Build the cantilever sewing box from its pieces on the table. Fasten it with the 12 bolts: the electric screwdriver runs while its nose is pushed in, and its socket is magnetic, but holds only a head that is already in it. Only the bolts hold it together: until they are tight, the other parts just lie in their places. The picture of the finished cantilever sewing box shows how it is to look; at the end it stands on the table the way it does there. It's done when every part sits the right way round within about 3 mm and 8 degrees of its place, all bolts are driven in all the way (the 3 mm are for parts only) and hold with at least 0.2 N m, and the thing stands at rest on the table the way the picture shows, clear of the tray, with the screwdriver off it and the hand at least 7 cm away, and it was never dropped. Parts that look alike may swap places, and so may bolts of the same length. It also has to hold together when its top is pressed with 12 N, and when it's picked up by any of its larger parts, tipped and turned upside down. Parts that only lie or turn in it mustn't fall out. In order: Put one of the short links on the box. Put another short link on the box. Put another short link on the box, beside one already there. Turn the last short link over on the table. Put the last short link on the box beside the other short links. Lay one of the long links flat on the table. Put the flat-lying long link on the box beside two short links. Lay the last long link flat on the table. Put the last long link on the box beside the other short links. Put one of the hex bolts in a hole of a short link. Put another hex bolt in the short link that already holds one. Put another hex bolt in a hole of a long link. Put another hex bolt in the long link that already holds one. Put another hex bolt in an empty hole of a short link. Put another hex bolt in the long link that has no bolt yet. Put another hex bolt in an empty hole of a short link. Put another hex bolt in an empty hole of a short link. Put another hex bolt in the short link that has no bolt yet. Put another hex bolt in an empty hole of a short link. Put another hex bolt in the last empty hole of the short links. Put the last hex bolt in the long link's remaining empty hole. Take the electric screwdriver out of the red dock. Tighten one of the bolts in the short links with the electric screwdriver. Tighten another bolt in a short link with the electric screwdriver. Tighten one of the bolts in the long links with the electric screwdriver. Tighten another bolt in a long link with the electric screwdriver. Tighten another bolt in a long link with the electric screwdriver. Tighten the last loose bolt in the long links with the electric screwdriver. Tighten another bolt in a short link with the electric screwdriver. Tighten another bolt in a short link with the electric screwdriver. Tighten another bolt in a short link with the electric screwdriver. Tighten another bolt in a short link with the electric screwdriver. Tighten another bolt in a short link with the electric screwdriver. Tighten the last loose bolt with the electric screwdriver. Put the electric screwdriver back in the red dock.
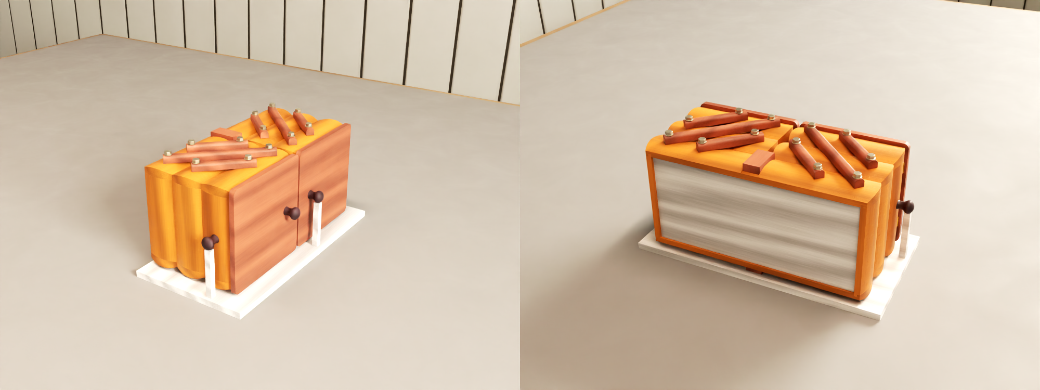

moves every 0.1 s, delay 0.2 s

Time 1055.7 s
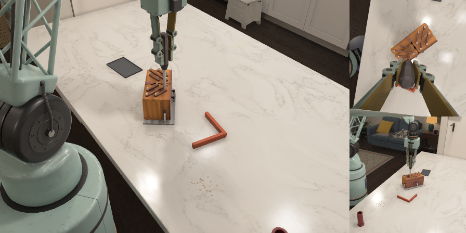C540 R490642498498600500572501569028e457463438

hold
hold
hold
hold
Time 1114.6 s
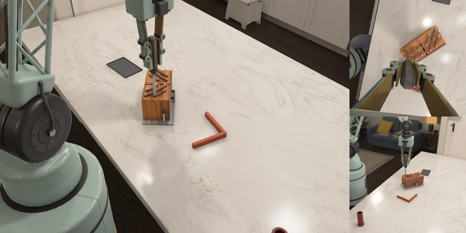C540 R481641490501600501571499571029e451459431

R500504500
hold
R500504500
hold
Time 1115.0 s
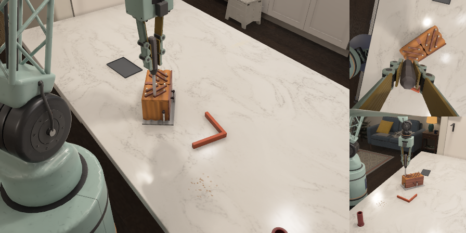C540 R481642490501600501571498571029e451459432

R500504500
hold
hold
hold
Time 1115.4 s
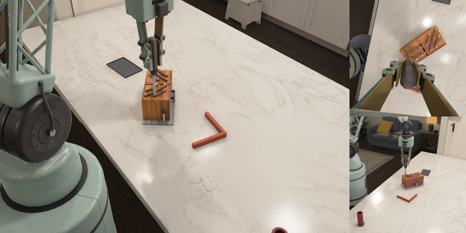C540 R481642490501600502571498571029e451459432

hold
hold
hold
hold
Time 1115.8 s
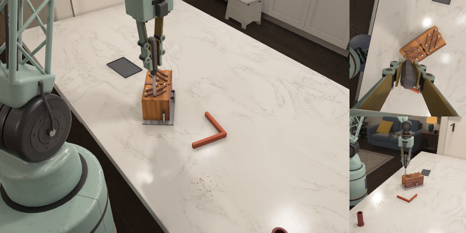C540 R481642490501600502571498571029e451459432

hold
hold
R500503499
hold
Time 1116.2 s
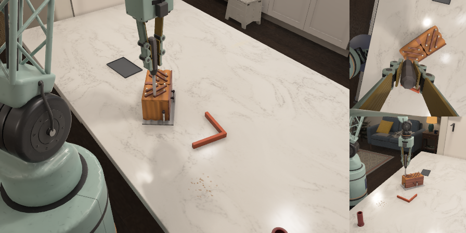C540 R481642490501600502571498571028e451459432

hold
hold
hold
hold
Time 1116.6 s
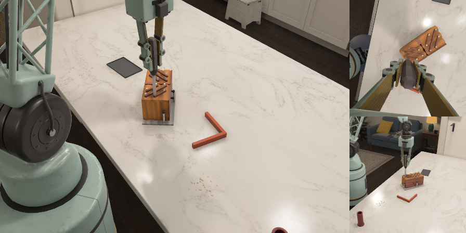C540 R481642490501600502571498571028e451459432

hold
R500503499500500500500
hold
hold
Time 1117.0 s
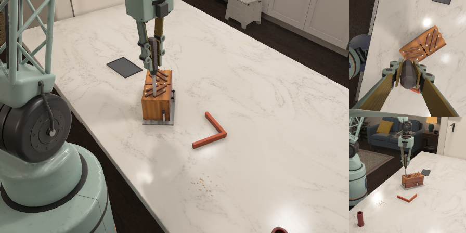C540 R481642490501600502571498571028e451459432

hold
hold
hold
hold
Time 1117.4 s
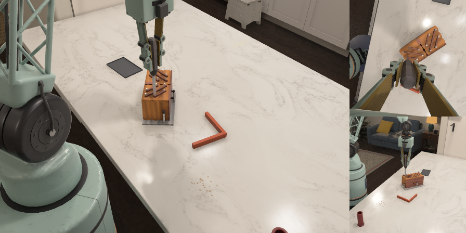C540 R481642490501600502571498571028e451459432

hold
hold
hold
hold
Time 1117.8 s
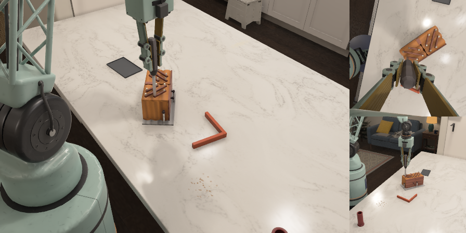C540 R481642490501600502571498571028e452459432

hold
hold
hold
hold
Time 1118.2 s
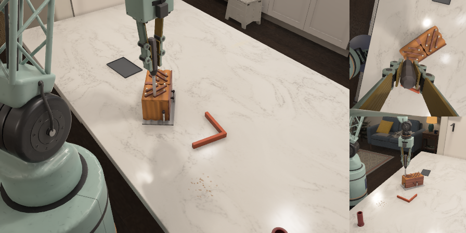C540 R481642490501600502571498571028e452459432

hold
hold
hold
hold
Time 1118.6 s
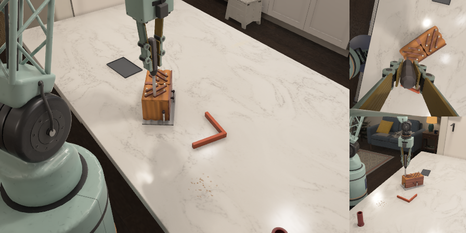C540 R481642489500600502571498571028e452459432

hold
hold
hold
hold
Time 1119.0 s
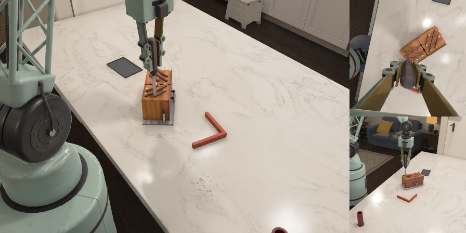C540 R481642490500600502571498571028e452459432

hold
hold
hold
hold
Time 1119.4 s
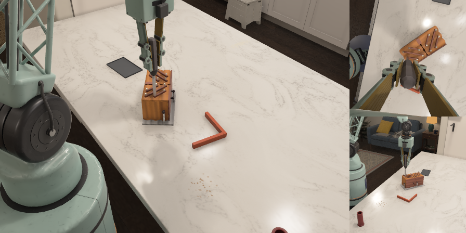C540 R481642490500600502571498571028e452459432

hold
hold
hold
hold
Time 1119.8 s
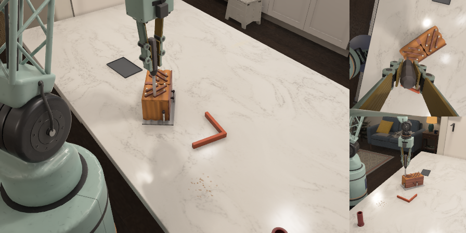C540 R481642490500600502571498571028e452459432

hold
hold
hold
hold
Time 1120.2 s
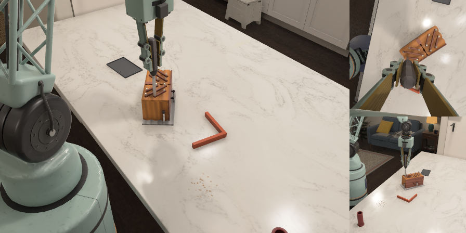C540 R481642489500600502571498571028e452459432

hold
hold
hold
hold
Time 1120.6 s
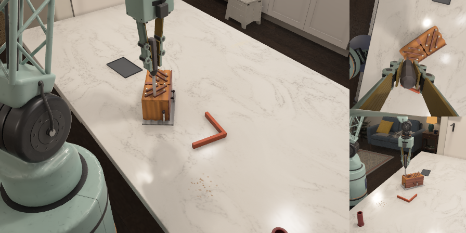C540 R481642490500600502571498571028e452459432

hold
hold
hold
hold
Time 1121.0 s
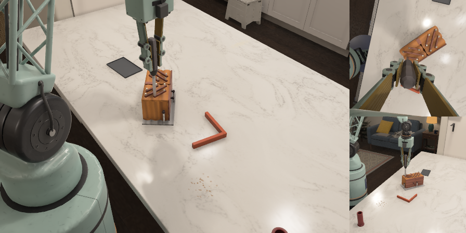C540 R481642490500600502571498571028e452459432

hold
hold
hold
hold
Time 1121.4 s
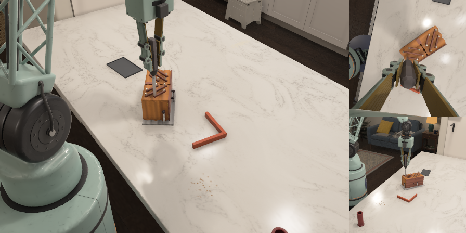C540 R481642490500600502571498571028e452459432

hold
hold
hold
hold
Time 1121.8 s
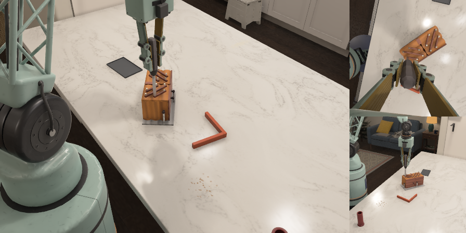C540 R481642490500600502571498571028e452459432

hold
hold
hold
hold
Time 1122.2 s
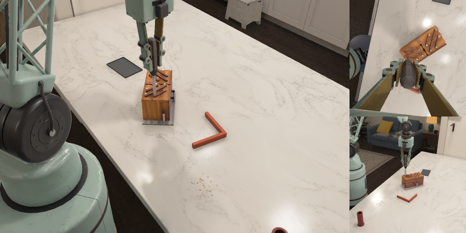C540 R481642490500600502571498571028e452459432

hold
hold
hold
hold
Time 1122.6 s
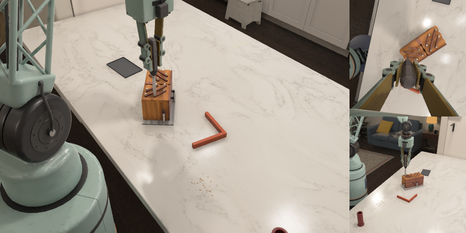C540 R481642490500600502571498571028e452459432

hold
hold
hold
hold
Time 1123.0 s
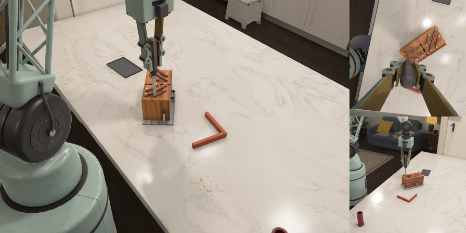C540 R481642490500600502571498571028e452459432

hold
hold
hold
R500502500
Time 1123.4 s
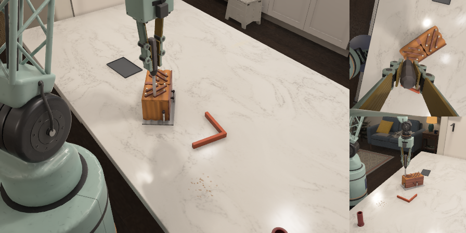C540 R481642490500600502571498571028e452459432

hold
R500503501
hold
R500503500
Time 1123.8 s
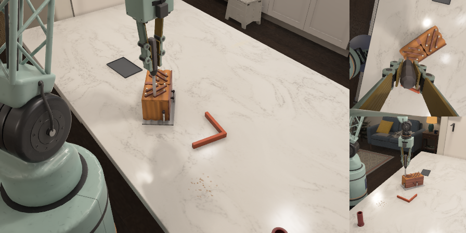C540 R481642490501600502571498571028e452459432

R500503500
hold
R500503500
hold
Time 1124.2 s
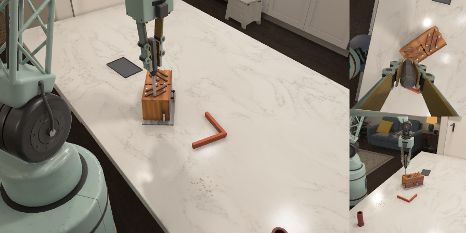C540 R481643490501600502571498571028e452459433

hold
R500503500
hold
hold
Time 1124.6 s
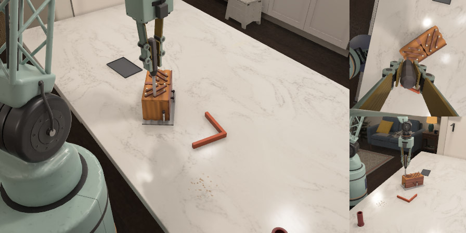C540 R481643490501600502571498571028e452459433

hold
hold
hold
hold
